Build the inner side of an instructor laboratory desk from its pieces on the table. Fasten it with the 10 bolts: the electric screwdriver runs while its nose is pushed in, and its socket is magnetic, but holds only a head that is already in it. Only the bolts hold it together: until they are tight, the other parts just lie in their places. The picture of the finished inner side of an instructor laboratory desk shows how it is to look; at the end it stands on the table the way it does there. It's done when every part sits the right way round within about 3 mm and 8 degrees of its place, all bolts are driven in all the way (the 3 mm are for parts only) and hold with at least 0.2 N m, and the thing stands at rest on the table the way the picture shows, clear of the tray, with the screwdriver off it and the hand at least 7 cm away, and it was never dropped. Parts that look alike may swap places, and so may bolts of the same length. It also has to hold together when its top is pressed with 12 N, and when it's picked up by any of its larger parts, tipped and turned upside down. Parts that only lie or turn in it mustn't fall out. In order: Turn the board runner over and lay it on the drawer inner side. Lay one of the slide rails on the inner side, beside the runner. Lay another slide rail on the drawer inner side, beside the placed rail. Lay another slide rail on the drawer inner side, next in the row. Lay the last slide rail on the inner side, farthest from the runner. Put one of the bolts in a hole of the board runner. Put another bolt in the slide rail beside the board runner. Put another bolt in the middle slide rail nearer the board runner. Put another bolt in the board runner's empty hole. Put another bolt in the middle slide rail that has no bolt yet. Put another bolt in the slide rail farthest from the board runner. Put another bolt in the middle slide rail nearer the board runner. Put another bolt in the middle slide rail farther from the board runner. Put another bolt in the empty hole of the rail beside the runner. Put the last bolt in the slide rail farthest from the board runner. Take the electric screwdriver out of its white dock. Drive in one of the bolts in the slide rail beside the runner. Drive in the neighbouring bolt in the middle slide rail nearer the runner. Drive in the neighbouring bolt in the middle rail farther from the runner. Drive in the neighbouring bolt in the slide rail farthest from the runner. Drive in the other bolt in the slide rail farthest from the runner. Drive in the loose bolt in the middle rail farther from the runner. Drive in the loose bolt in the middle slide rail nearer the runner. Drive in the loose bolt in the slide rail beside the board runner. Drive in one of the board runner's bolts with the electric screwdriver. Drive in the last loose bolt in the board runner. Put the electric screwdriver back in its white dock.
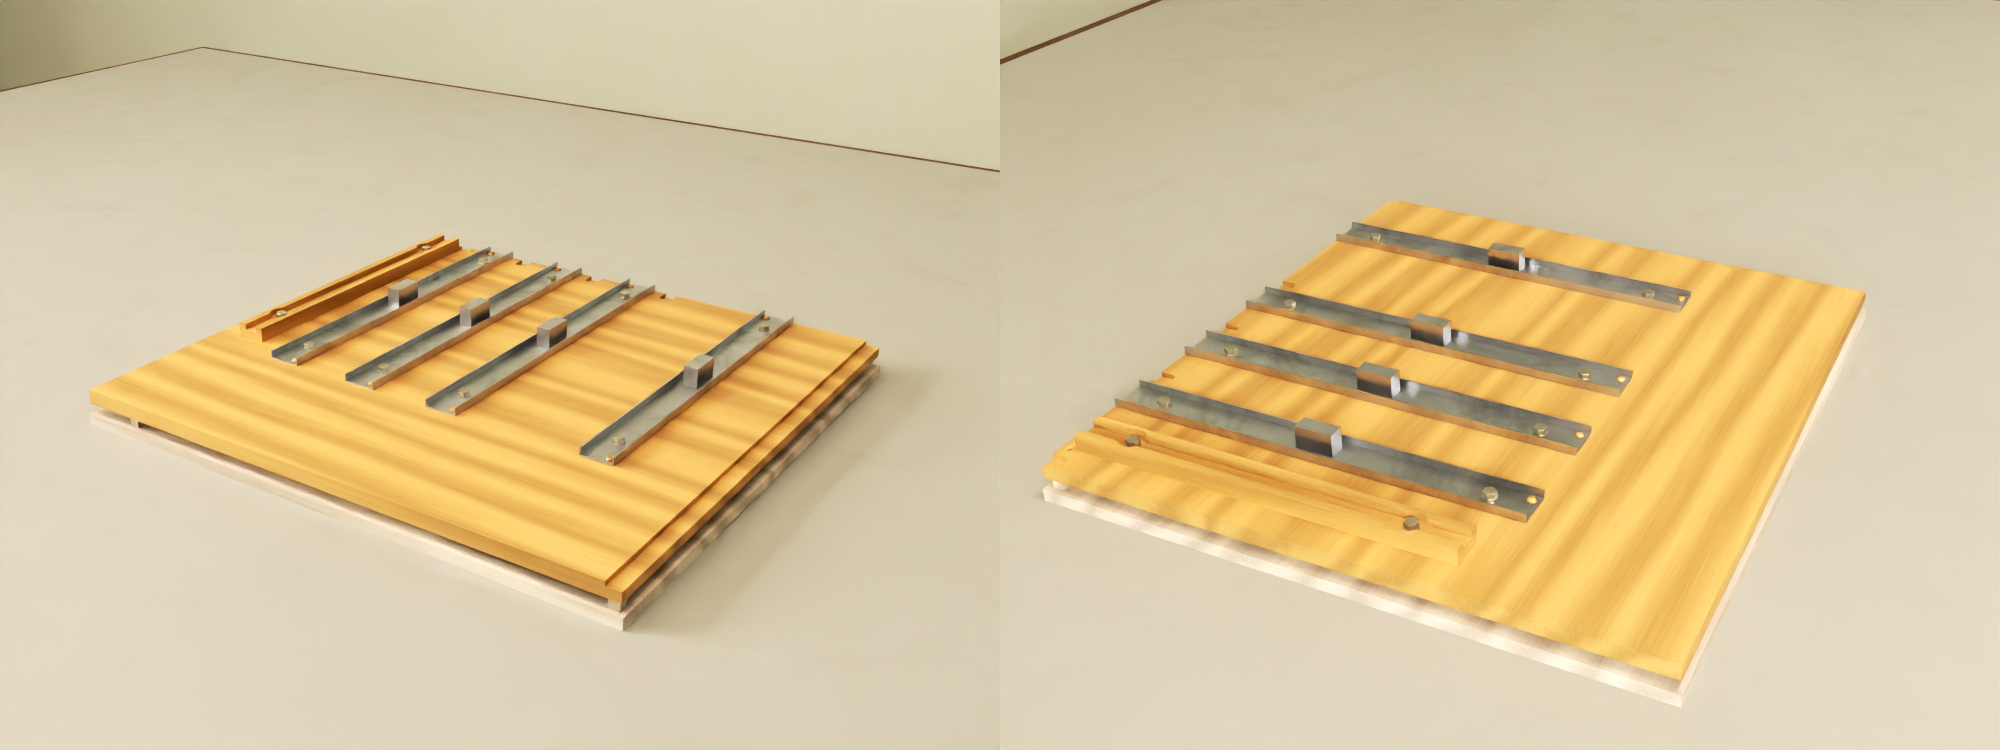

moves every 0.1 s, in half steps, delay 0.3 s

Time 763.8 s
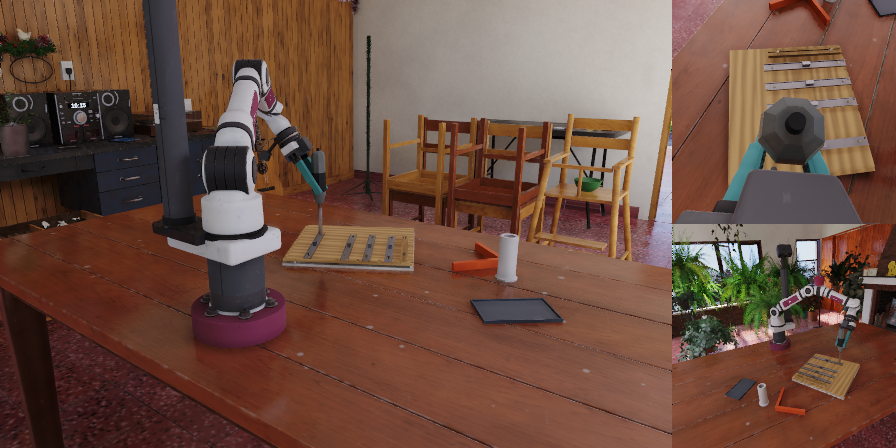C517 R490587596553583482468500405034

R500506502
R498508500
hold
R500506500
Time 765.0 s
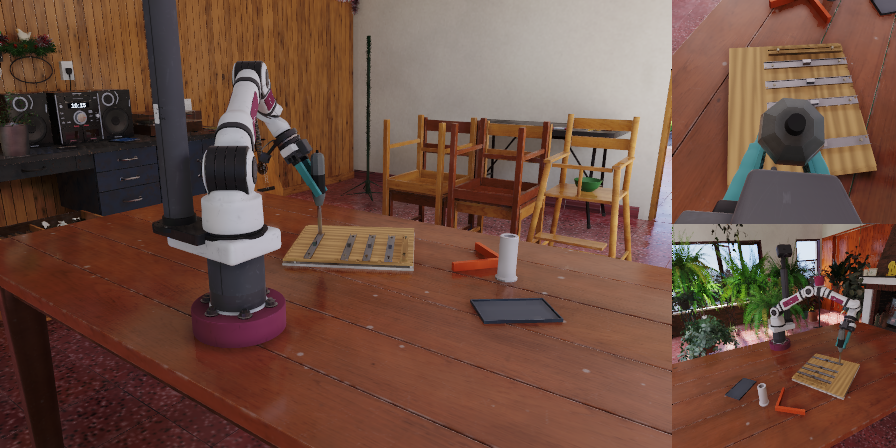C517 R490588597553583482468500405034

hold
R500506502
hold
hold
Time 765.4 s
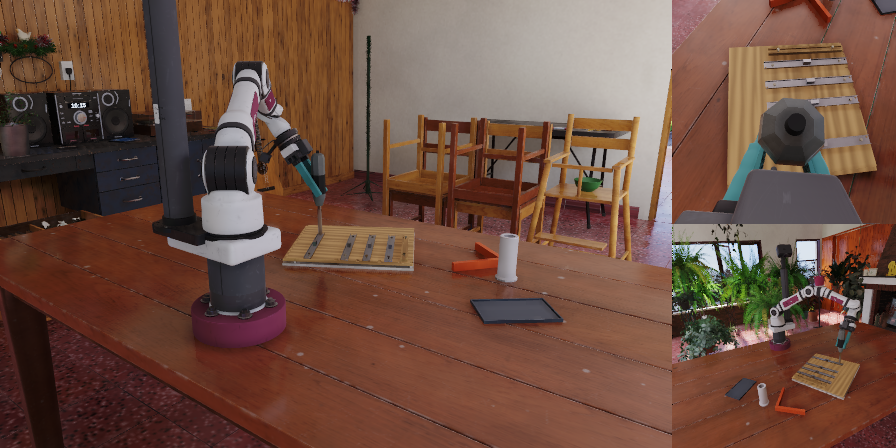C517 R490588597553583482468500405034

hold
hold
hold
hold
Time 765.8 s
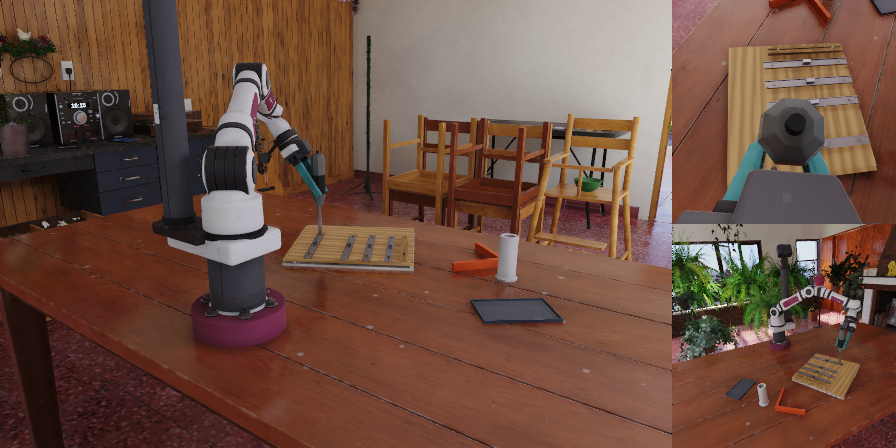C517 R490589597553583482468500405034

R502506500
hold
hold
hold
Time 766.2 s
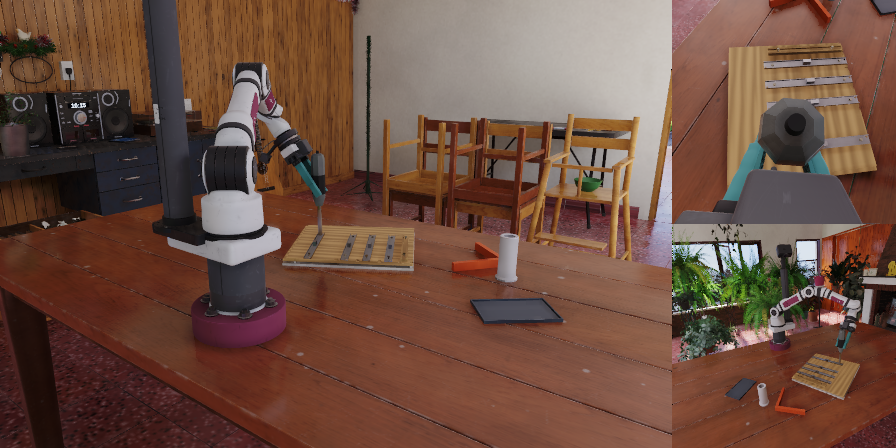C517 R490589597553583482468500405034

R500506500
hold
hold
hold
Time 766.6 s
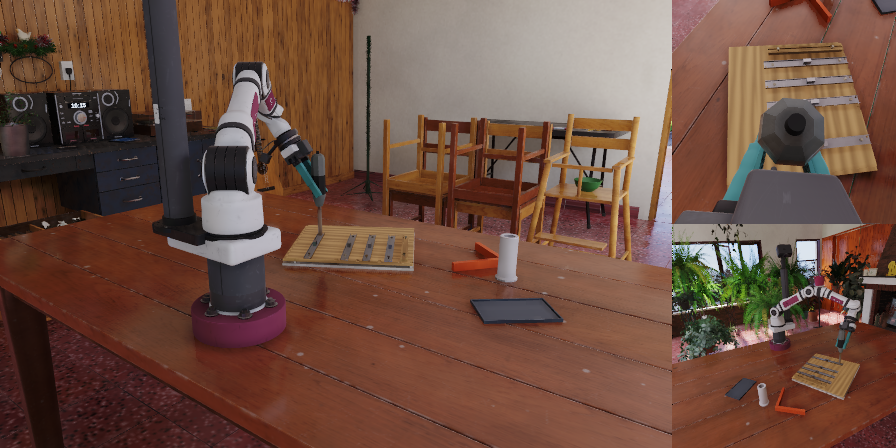C517 R490589597553583482468500405034

hold
hold
hold
R502506500
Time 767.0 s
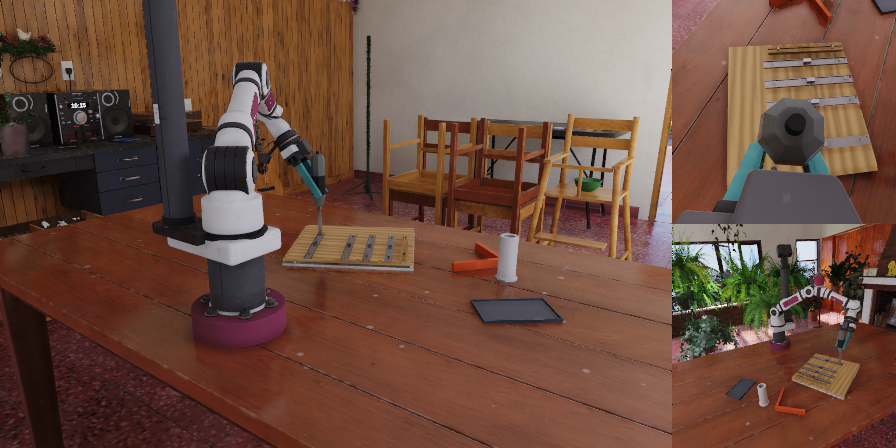C517 R490589597553583482468500405034

hold
hold
hold
hold
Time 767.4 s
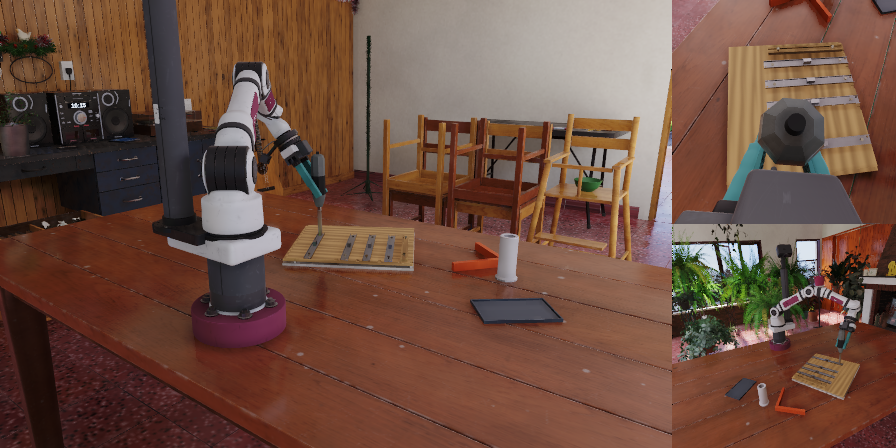C517 R490589597553583482468500405034

hold
hold
hold
R500504500
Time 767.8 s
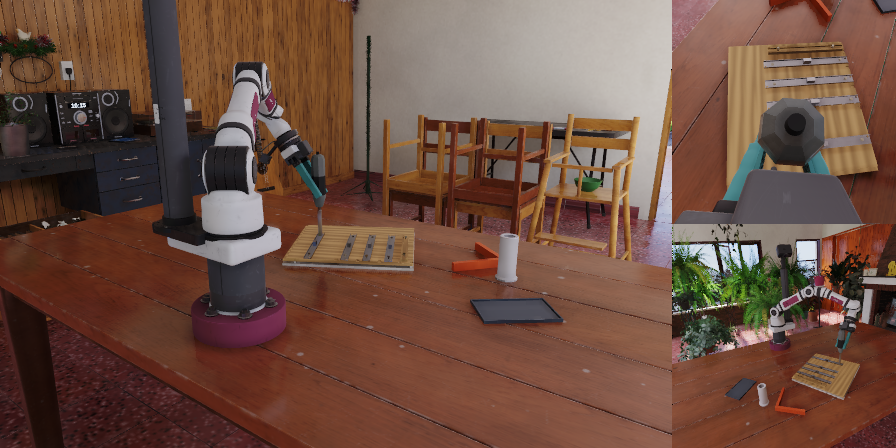C517 R490589597553583482468500405034

R500498500
R500484502
R500480502
hold
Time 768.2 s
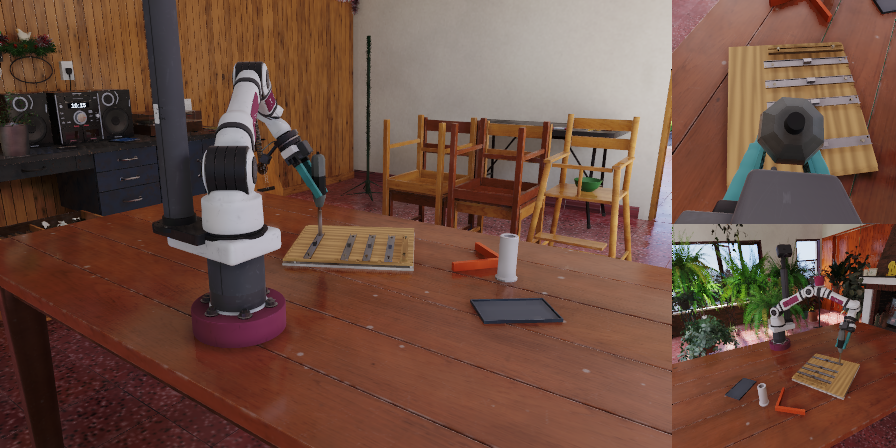C517 R490589597553583482468500405034

R500494500
hold
hold
hold
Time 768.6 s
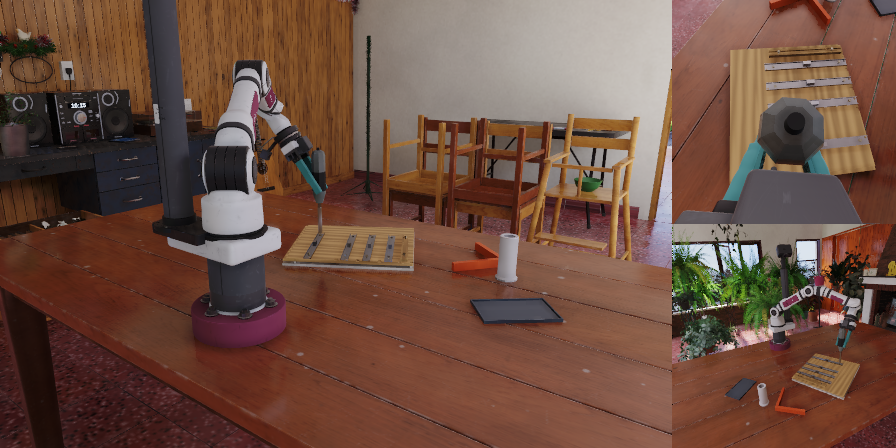C517 R490587597553583483468500405034

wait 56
R497492490
R497482478
R493484448
R491494414
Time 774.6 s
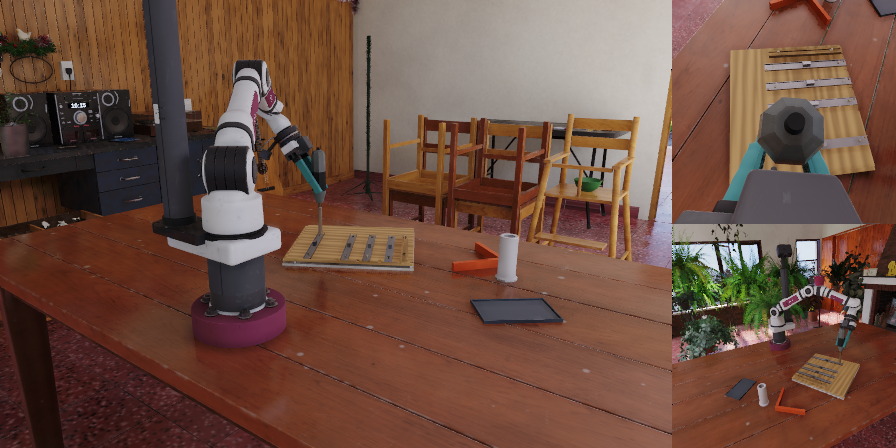C517 R490586597553583482468500405034

R487496395
R482494385
R480492392
R484494401
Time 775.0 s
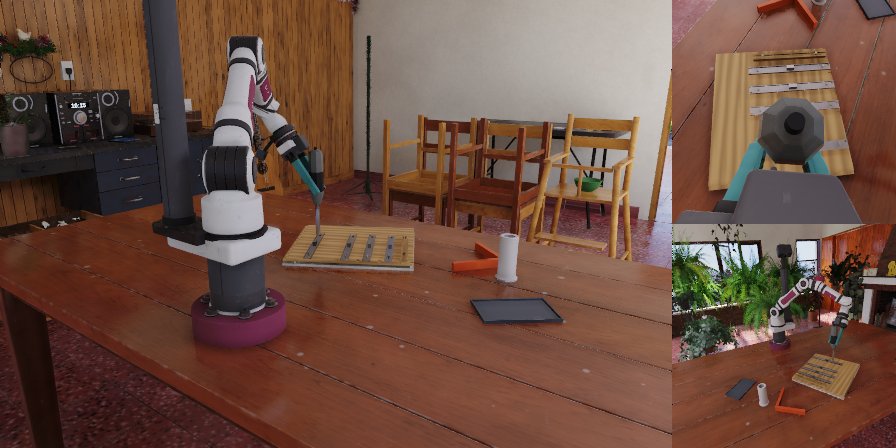C517 R489585583553583484469501405034

R488494423496502501500
R493496444
R496496468
hold
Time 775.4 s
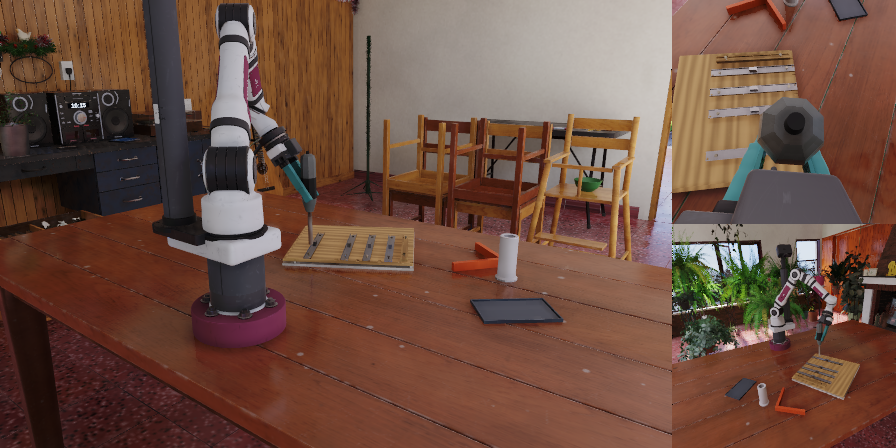C517 R485584562553583484469501405034

hold
hold
hold
hold
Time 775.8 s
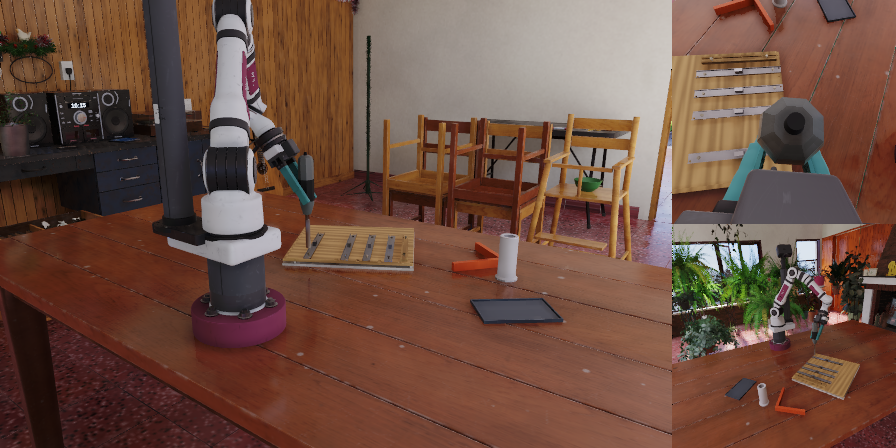C517 R485583556553583483469500405034

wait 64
R500500500
R500504500
R500508502
R498510502
R498510500
R500508500
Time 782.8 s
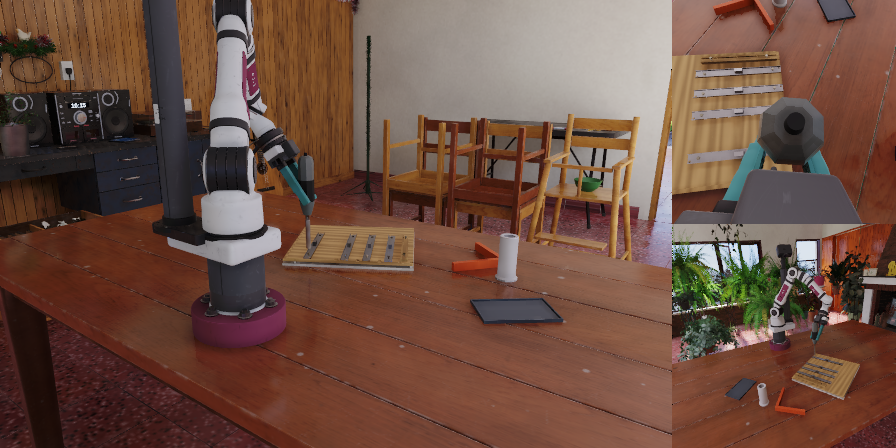C517 R485584556553583482468500405034

R500504500
R500504500
R500504500
R502504500
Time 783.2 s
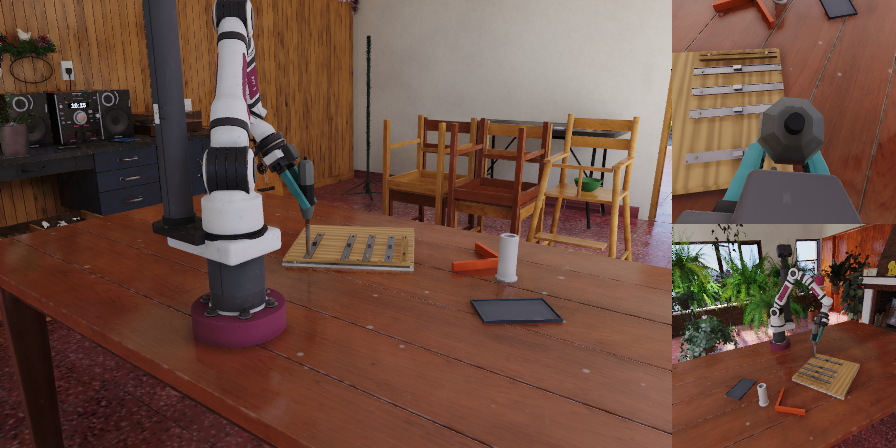C517 R485586556553583482469500405034

R500502500
R500506502
hold
R502506500
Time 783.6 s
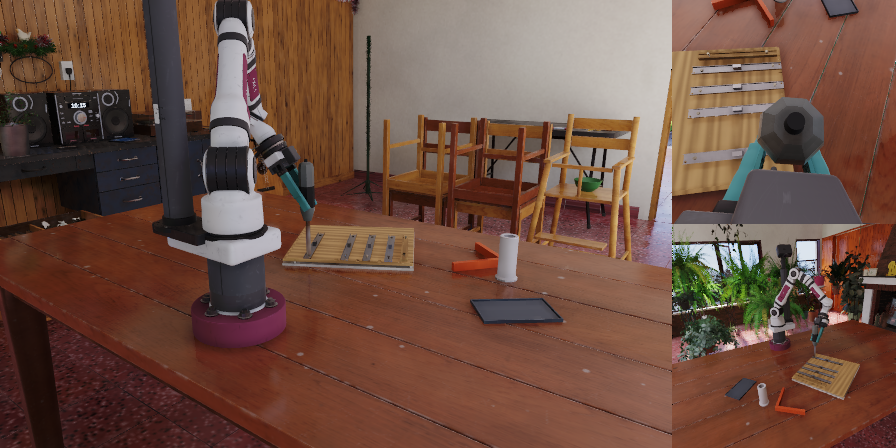C517 R485587556553583482468500405034

hold
hold
R500506500
R500506502
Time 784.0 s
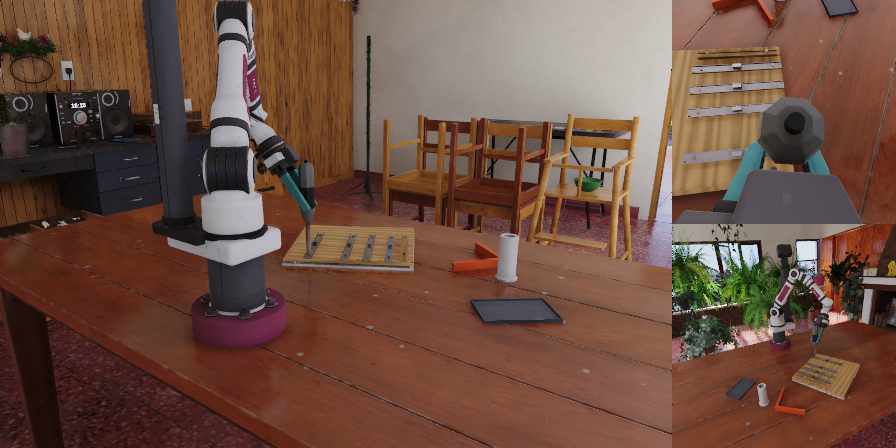C517 R485588556553583482468500405034

hold
hold
R500506500
hold
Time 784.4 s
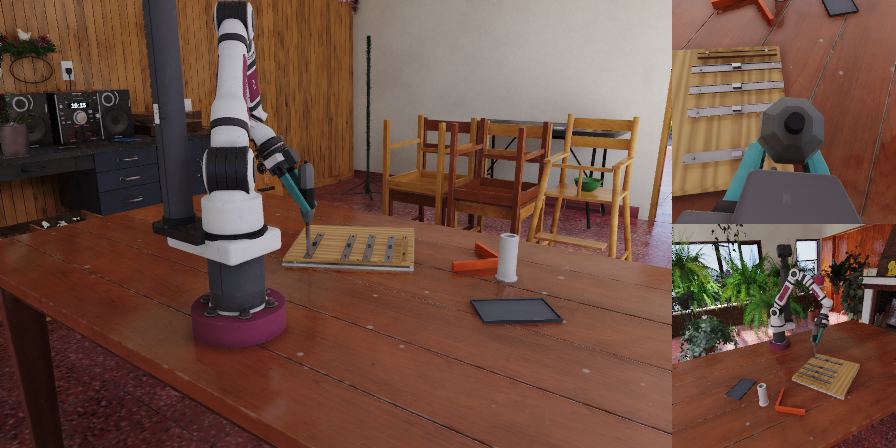C517 R485588556553583482468499405034

R500504500
hold
hold
R500504500
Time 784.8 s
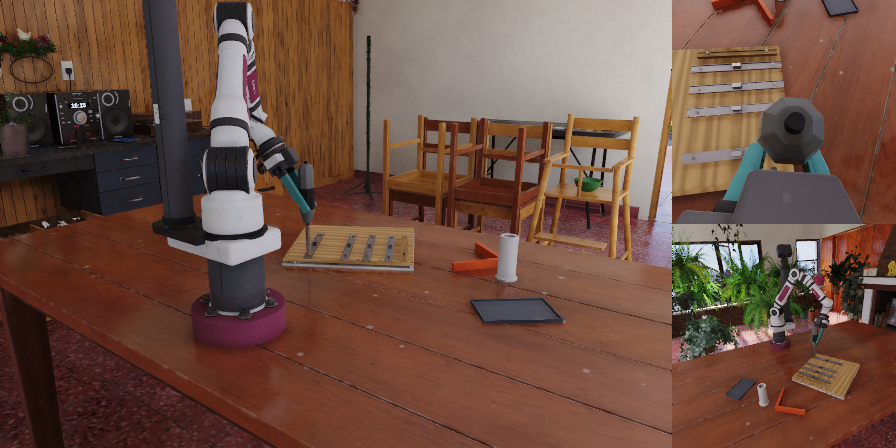C517 R485588556553583482468500405034

hold
hold
R500506500
hold
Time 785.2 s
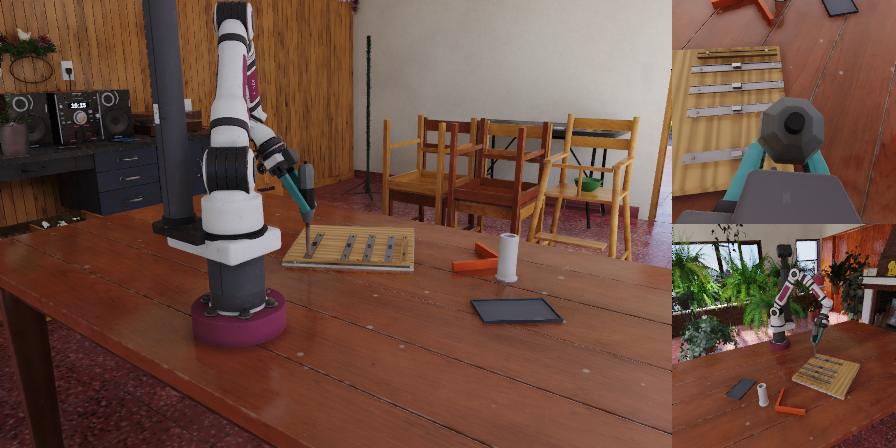C517 R485588556553583482468500405034

hold
hold
R500506500
hold
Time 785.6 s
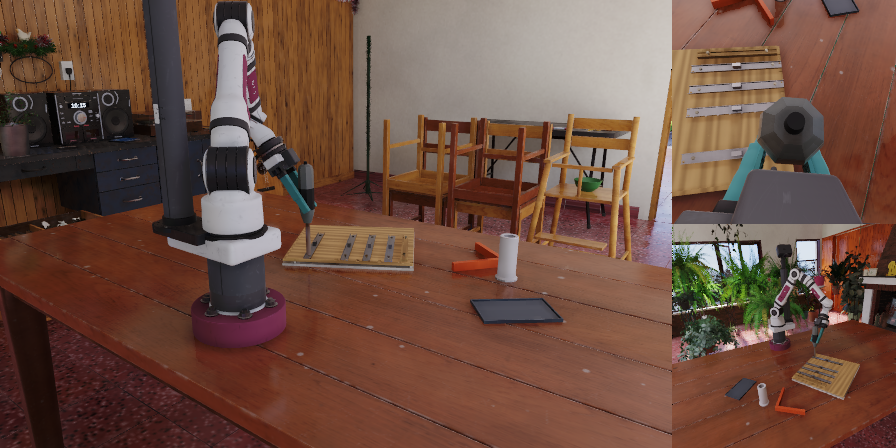C517 R485589556553583482468500405034

R500506502
hold
hold
hold
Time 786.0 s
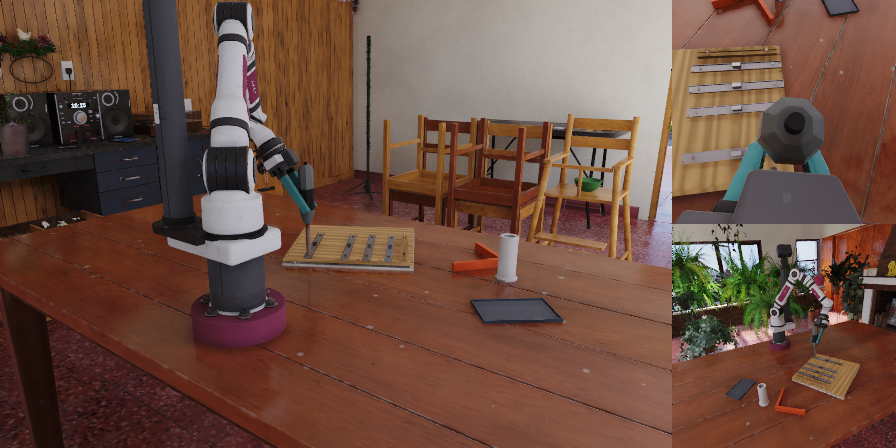C517 R484589556553583482468500405034

hold
hold
R500506500
hold
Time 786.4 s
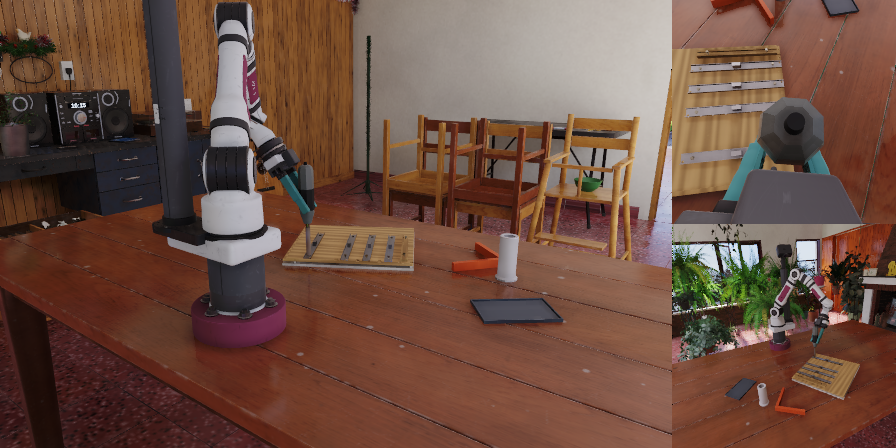C517 R484589557553583482468499405034

R500506502
hold
hold
hold
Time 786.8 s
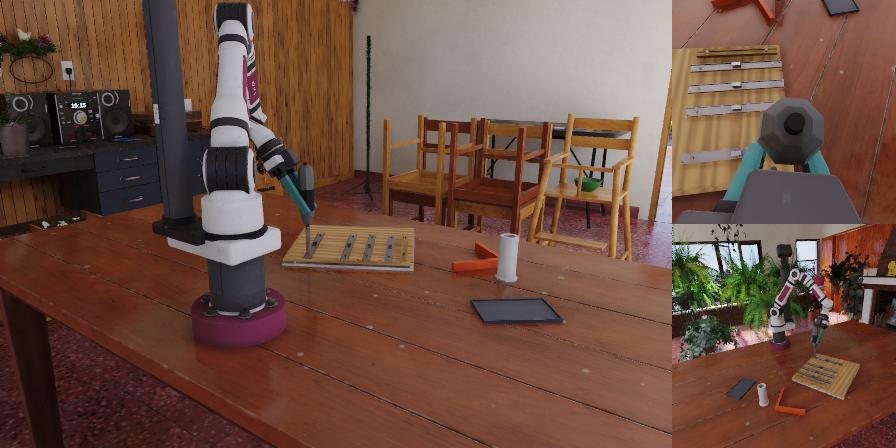C517 R484589556553583482468500405034

hold
hold
hold
R500504500
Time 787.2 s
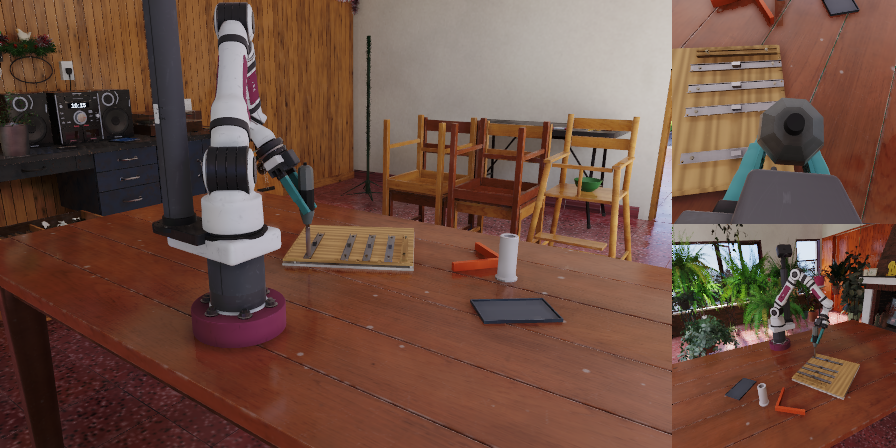C517 R484589557553583482468499405034

hold
hold
hold
hold
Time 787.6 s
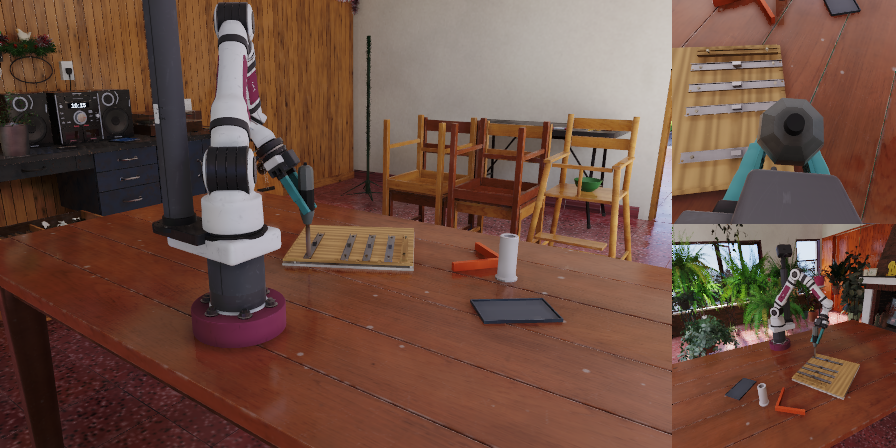C517 R484589557553583482469499405034

R500502500
R500490500
R500478502
R502482502
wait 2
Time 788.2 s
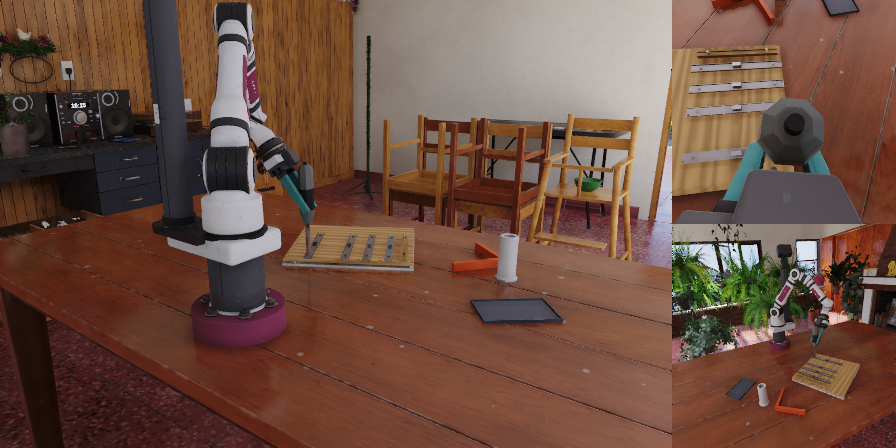C517 R484588557553583482469500405034

hold
hold
hold
hold
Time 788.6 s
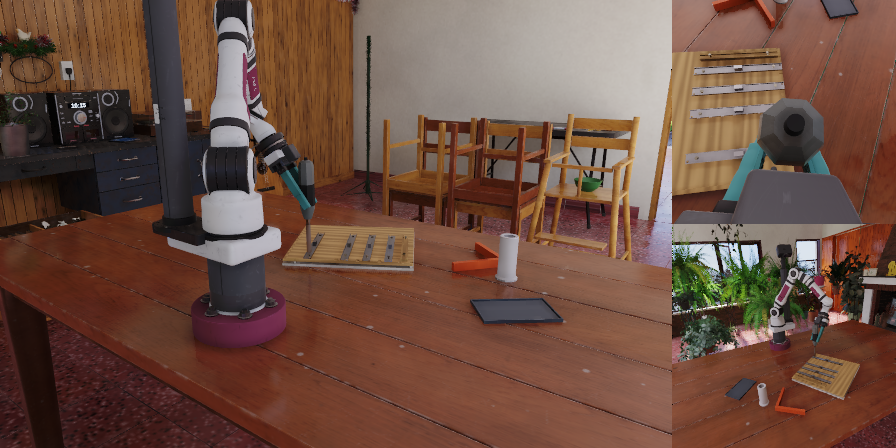C517 R485586557553583482468500405034

hold
hold
hold
hold
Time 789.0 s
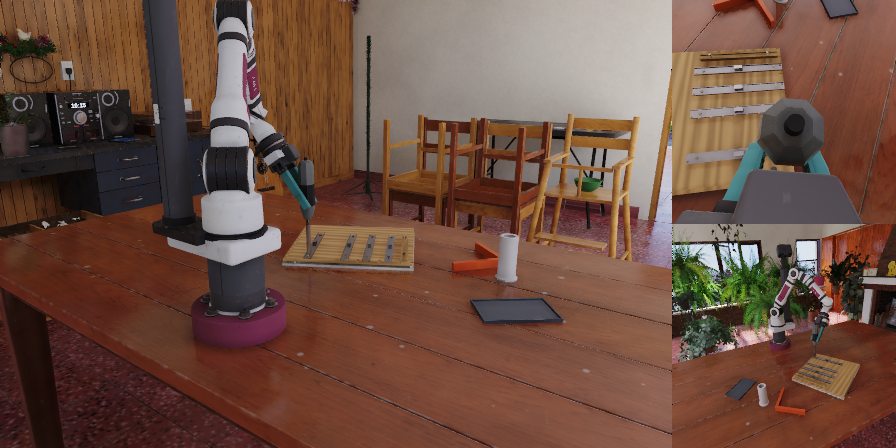C517 R485586557553583482468500405034

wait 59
R506492499
R514484496
R537486491
R565494486500500500500
R577498486
R575496490
R562496494502500500500
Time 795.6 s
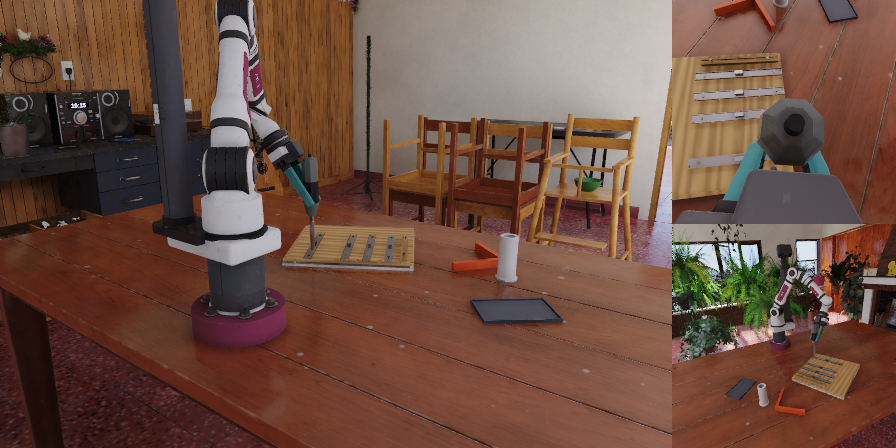C517 R487585556552583483469500405034

R544496496
R524496499
hold
hold
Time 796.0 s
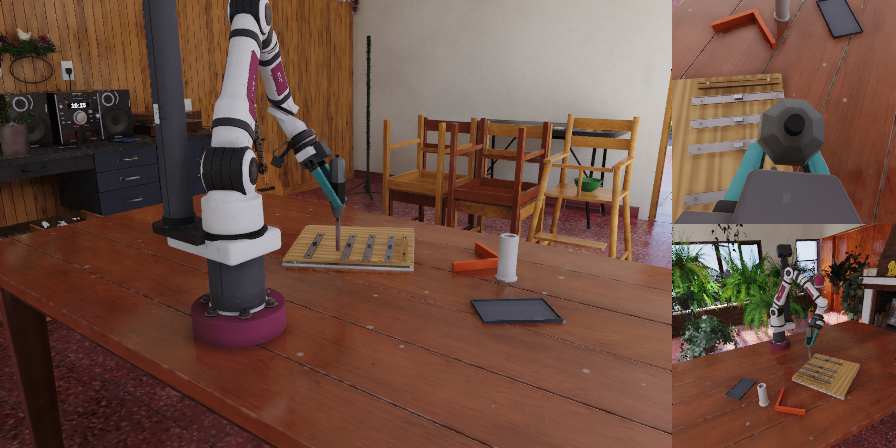C517 R504584553551584483468500405034

hold
hold
hold
hold
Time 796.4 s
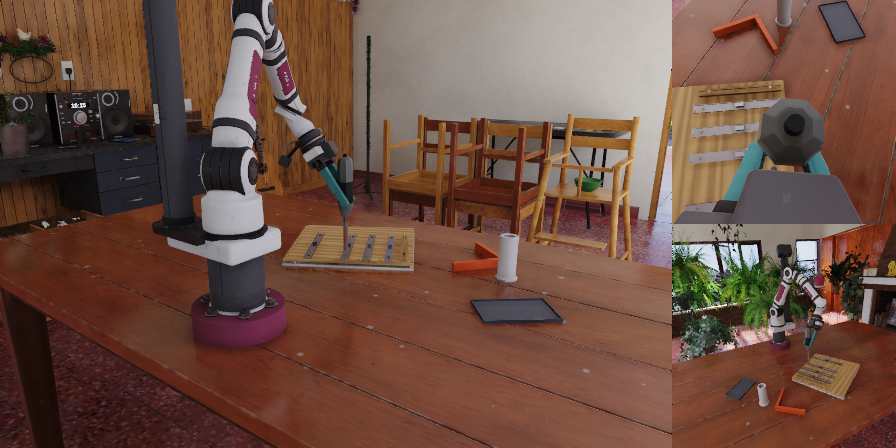C517 R507584553552584483468501405034

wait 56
R498500500
R498504500
R498508500
R498508500
R498506500
R500506500
R500504500
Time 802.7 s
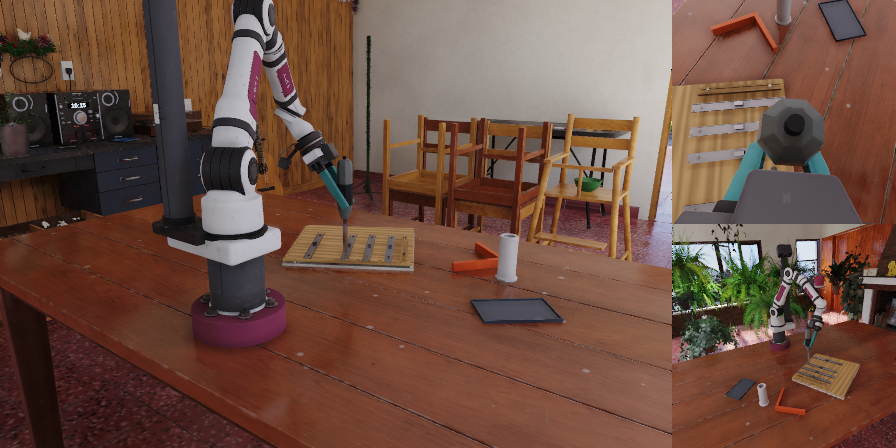C517 R507586553552584483468501405034

R500504498
R500506498
R500508498
hold
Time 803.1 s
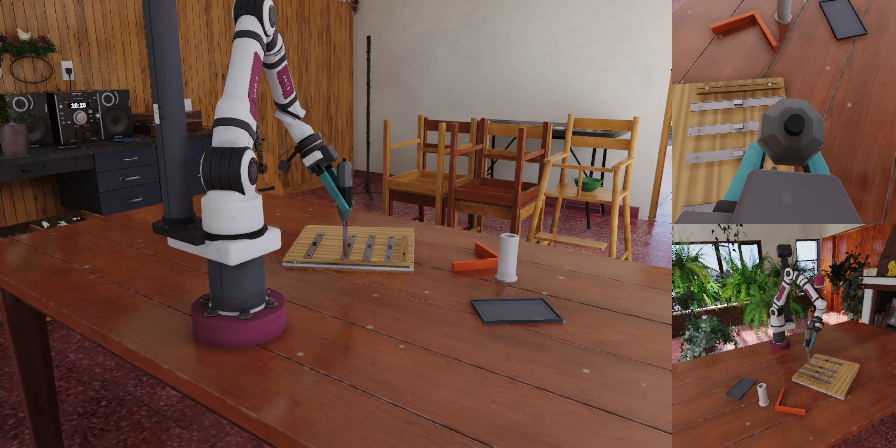C517 R507587553552584483468501405034

R500506498
hold
R498506498
R500506502
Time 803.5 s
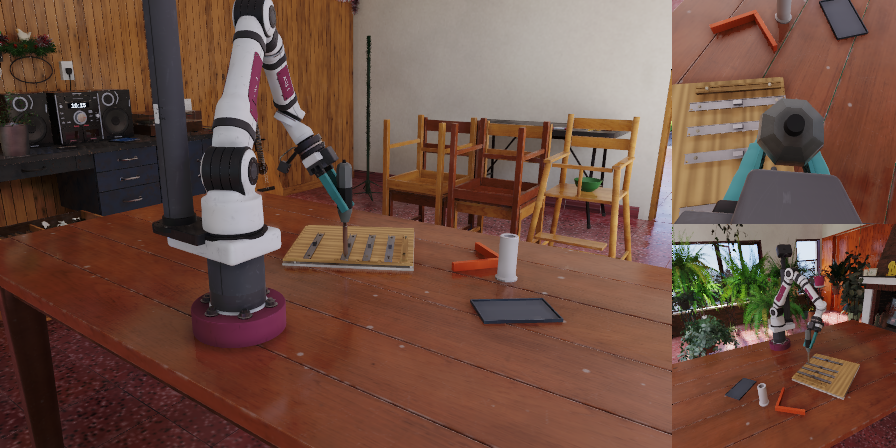C517 R507587553552584483468501405034

R502506500
R502508498
hold
hold
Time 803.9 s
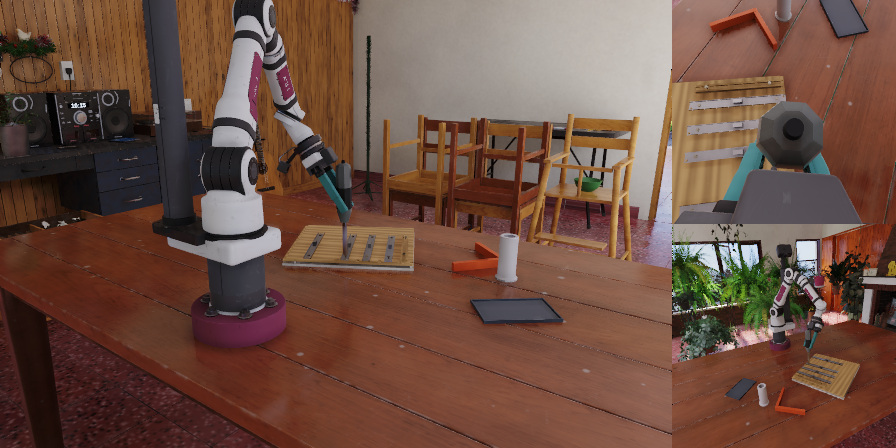C517 R507588553552584484468501405034

R500504500
hold
R500506500
hold
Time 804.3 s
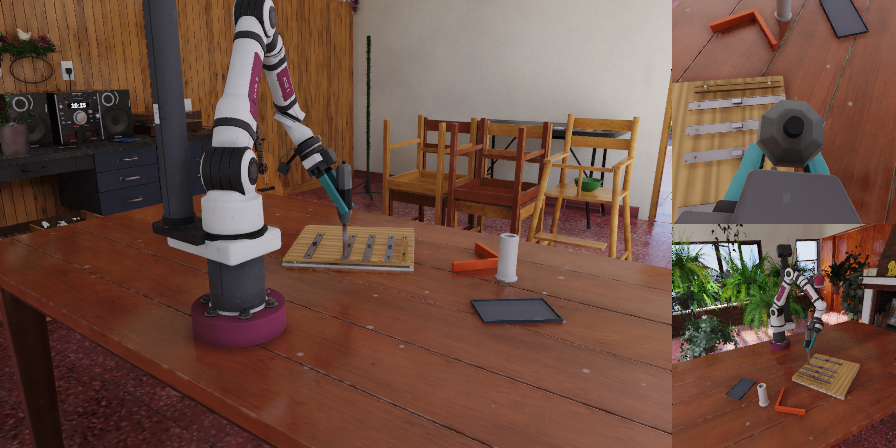C517 R507588553552584483468501405034

hold
hold
hold
hold
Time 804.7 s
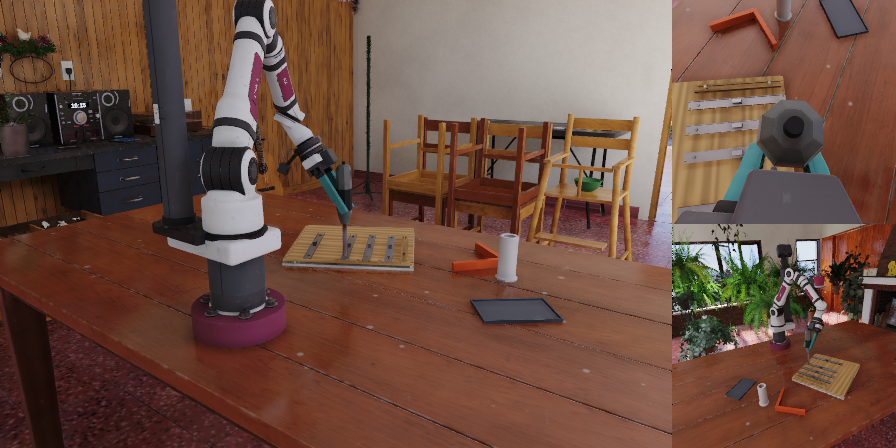C517 R506588553552584483468501405034

R500506498
R502506498
hold
R502504500
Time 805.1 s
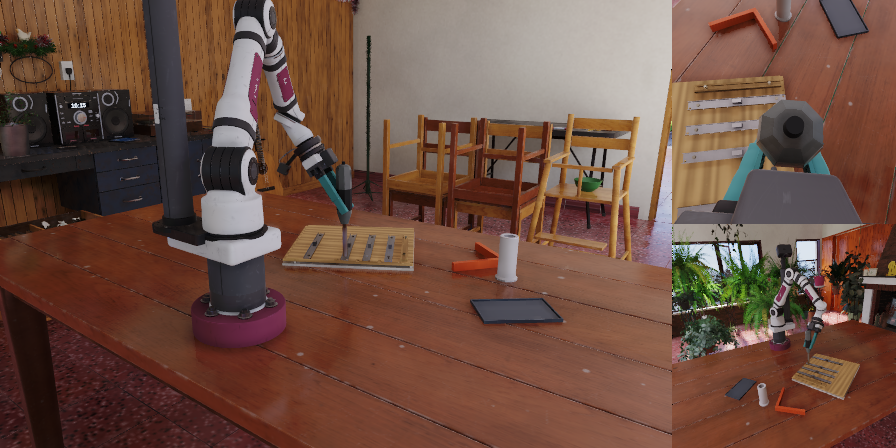C517 R506589553552584483468501405034

hold
hold
hold
hold
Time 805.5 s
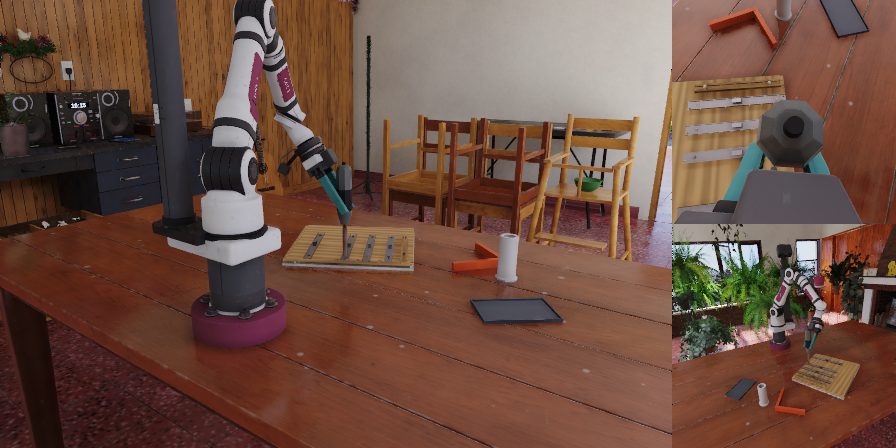C517 R507589553552584483468501405034

hold
hold
R502504500
hold
